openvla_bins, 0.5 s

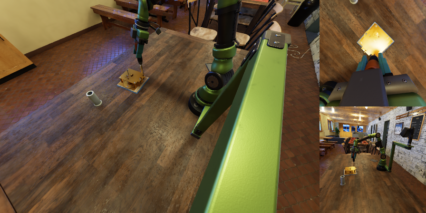R -126 -297 600, -30 65 70, -45 -74 50, 34. Camera 534, 0 -55 -83

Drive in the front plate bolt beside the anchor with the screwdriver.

128 129 129 128 128 128 0
